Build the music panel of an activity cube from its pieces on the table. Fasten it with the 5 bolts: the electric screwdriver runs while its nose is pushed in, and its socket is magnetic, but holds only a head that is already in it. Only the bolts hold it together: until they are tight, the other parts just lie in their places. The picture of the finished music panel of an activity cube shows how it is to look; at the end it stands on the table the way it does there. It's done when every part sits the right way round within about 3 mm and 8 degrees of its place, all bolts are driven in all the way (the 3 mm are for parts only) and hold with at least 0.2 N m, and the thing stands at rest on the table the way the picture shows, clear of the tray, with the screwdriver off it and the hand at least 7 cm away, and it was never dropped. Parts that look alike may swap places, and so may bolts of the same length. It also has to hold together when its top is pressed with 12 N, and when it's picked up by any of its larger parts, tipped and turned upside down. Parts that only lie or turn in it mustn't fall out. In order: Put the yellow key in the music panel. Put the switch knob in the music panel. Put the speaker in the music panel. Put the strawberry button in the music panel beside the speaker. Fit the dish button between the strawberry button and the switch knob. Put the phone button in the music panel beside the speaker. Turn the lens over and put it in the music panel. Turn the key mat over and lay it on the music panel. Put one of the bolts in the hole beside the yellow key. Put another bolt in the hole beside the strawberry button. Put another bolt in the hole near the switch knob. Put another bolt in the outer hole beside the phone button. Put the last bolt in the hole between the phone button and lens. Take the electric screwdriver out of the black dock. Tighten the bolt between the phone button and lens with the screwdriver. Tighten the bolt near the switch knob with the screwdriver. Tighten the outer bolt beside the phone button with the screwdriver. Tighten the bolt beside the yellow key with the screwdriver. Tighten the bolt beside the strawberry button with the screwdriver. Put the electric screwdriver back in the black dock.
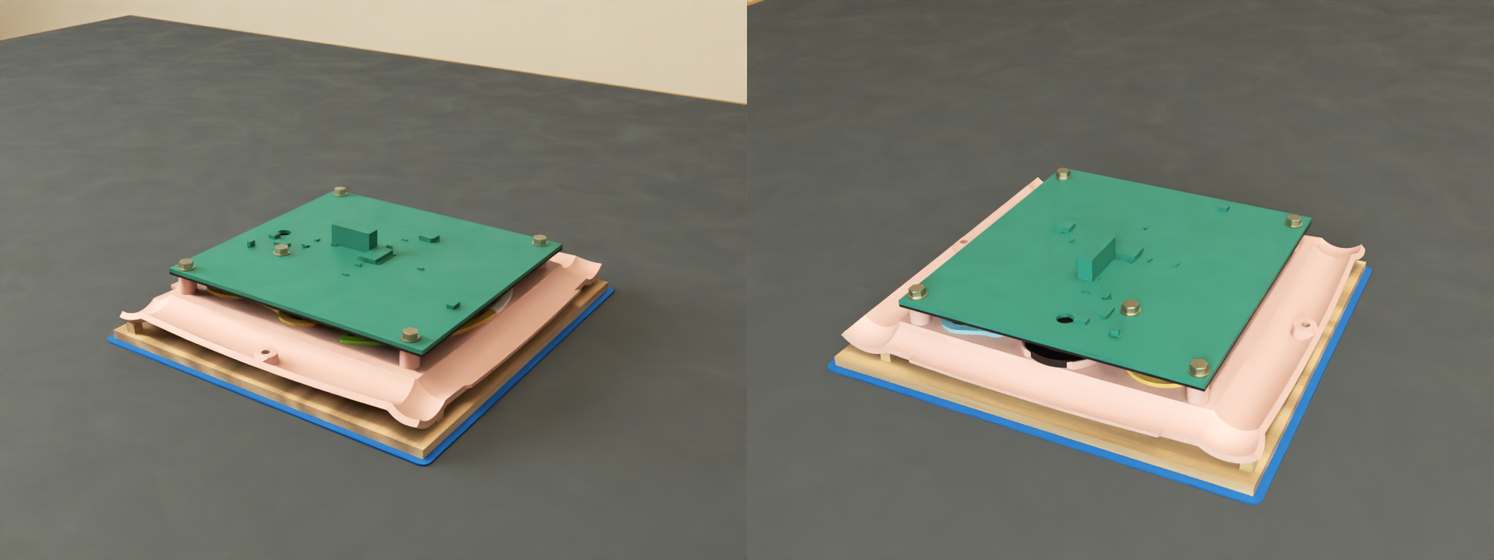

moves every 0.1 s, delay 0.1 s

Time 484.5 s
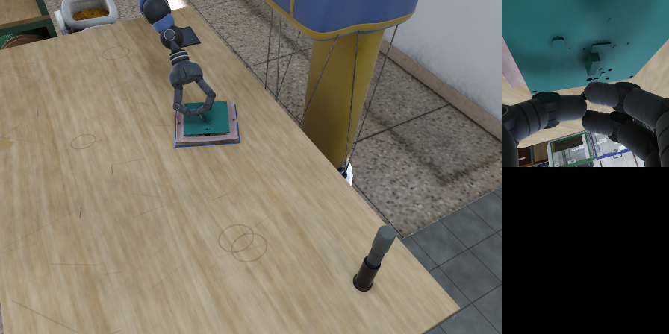C548 R459713499534569436594473521000t500490659i515509660m485508660e385617646

R499498496507491504500
R499497496507492505500
R500498496507491505500
R500499497506491505500e499478472
R499499497506491505500
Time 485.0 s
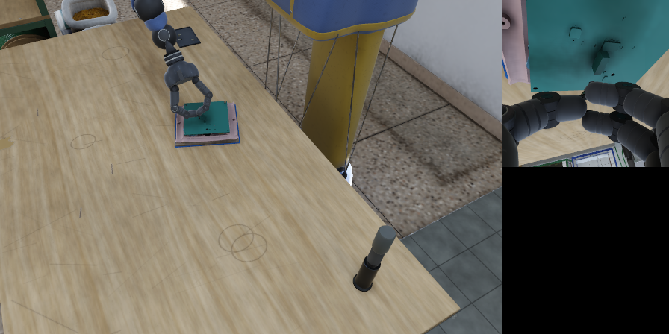C548 R457712498537578450592476532000t500490659i515509660m485508660e383606632

R499498497506491505500
R499498496506491506500
R499499496506490506500
R499499497505487505500
R499498497504484505500
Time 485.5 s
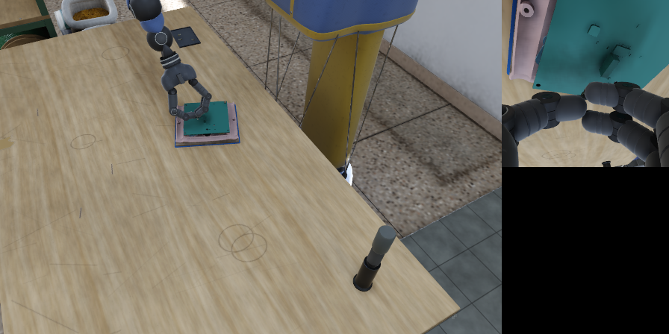C548 R456713496537587467586481547000t500490659i515509660m485508660e384595616

R499498497503483505500
R499499496503482504500
R499499497503482504500e509480469
R499499497502482505500
R499498497502483505500
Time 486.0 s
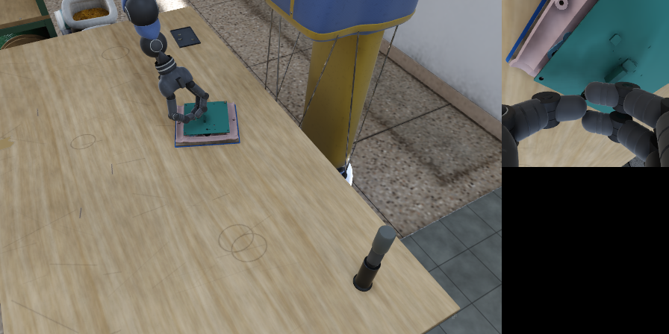C548 R455713495538591483570484570000t500490659i515509660m485508660e388585601

R500498496502483505500
R501500497501482505500
R500500497501482505500
R499500497500483505500
R499499496500483506500
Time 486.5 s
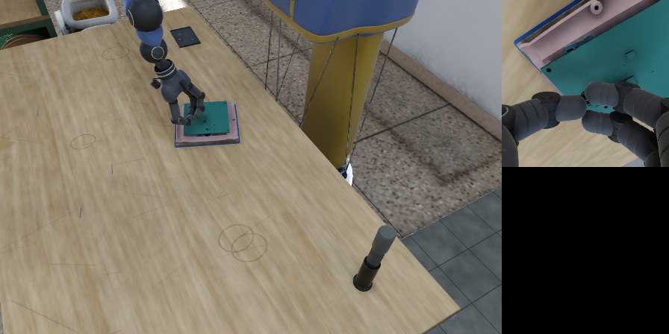C548 R454713494533594498541488591000t500490659i515509660m485508660e394576585

R500500497500482506500e514483473
R500500497500482505500
R500500497499483505500
R500500497498483505500
R500499498498483505500
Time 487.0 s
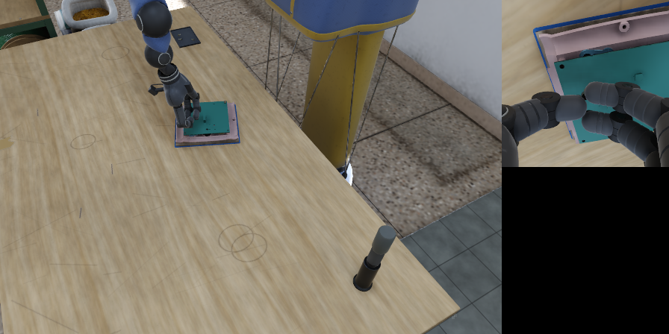C548 R453713492523597507509491599000t500490659i515509660m485508660e401567572

R499499497498483505500e514486481
R500500497498483505500
R499500498498483504500
R500500498497482504500
R499500498497482504500
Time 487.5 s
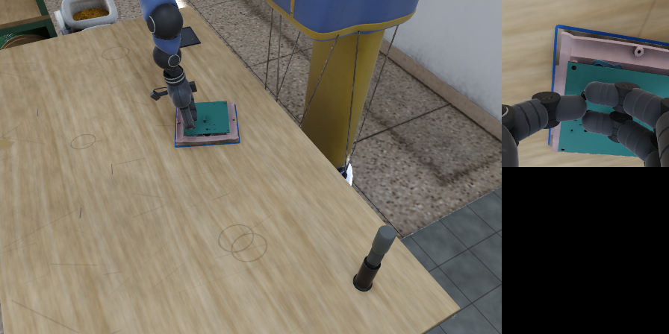C548 R451714491512599508476495597000t500490659i515509660m485508660e408560563

R500500498497483504500
R500500498496483504500
R499500499496483503500
R499500498496484503500e506492496
R500499498497487502500
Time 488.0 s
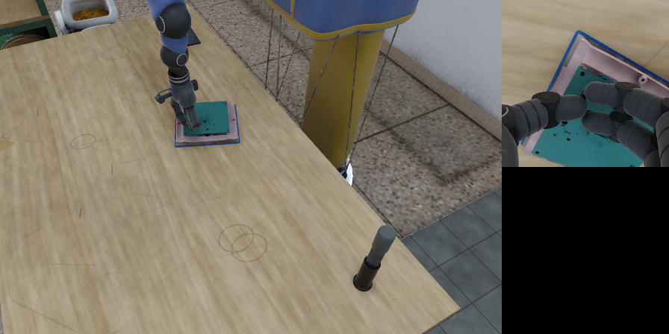C548 R450715490503600504445498584000t500490659i515509660m485508660e412555560

R501499499498491501500
R501500499498494501500
R500500499499495501500
R500499499499497500500
R501499499
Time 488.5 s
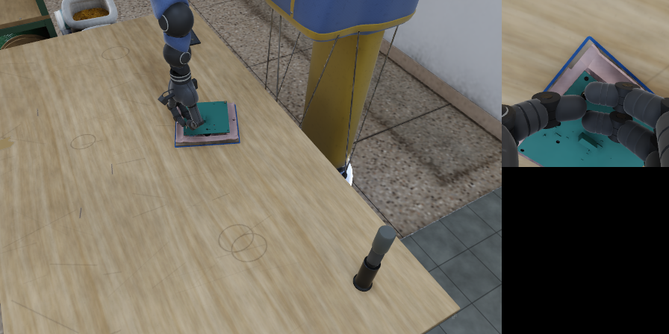C548 R449715490500600500431500573000t500490659i515509660m485508660e414552559

hold
hold
hold
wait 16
R500503498e498508498
R498508496501500501500e496516499
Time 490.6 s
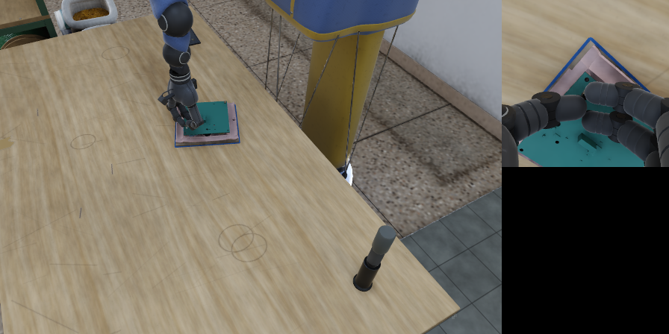C548 R449715489500600500431501572000t500490659i515509660m485508660e413552559

R498508497e494520501
R499506499e492517503
hold
hold
R501499499
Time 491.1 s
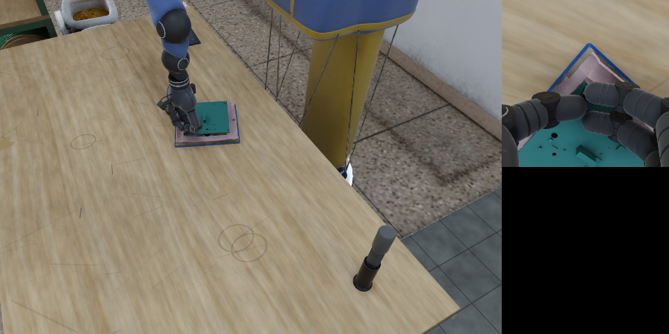C548 R448719488500600501431500572000t500490659i515509660m485508660e411559560

hold
hold
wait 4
R502500499
hold
hold
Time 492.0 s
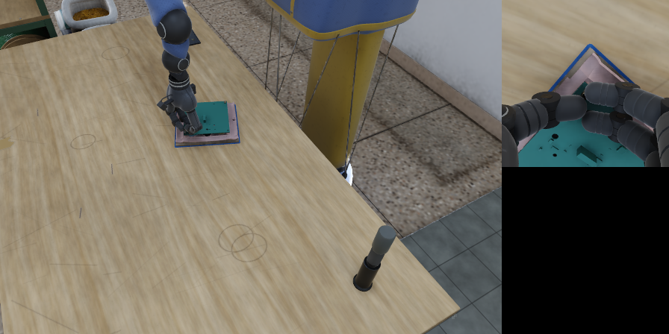C548 R448719488500600500431500572000t500490659i515509660m485508660e411559559

R501500500
hold
R501500500
R501500499
R501500499
R501501499
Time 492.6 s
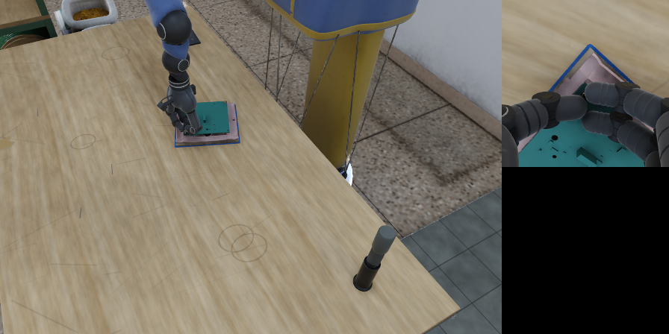C548 R448719488500600500431500572000t500490659i515509660m485508660e411559559

hold
R501501499
R501501499
R501501500
R501501501
